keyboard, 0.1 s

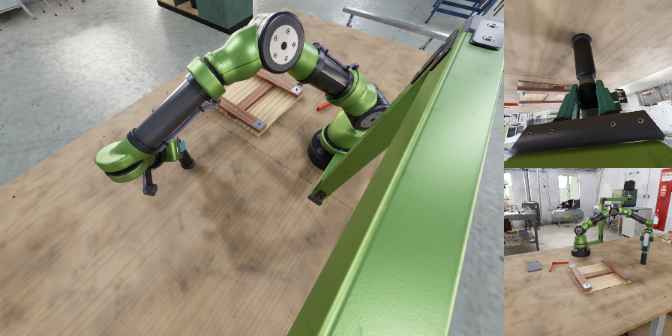R -227 410 293, -4 74 68, -100 -1 -5, 32. Camera 527, 0 88 47, 100 0 0

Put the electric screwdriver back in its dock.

> f1 x10
